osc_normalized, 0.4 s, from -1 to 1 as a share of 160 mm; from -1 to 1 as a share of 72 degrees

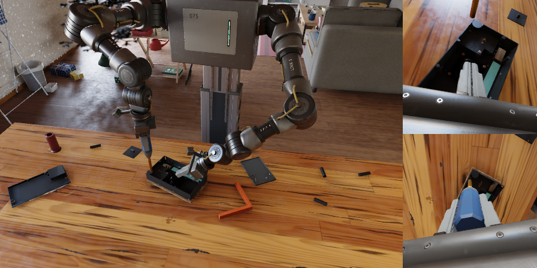R 512 -141 215, -1 0 -100, -91 -41 1, 34. L 488 -29 65, 7 -78 -62, -100 -9 0, 1. Base. Camera 1221 291 892, -75 -23 -62, -28 96 -2

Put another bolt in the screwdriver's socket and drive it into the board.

[0.186, 0.227, 0.235, 0.002, 0.002, -0.225, 1.00, -0.141, 0.423, 0.208, 0.065, 0.071, 0.051, 0.90, 0.000, 0.000, 0.000]
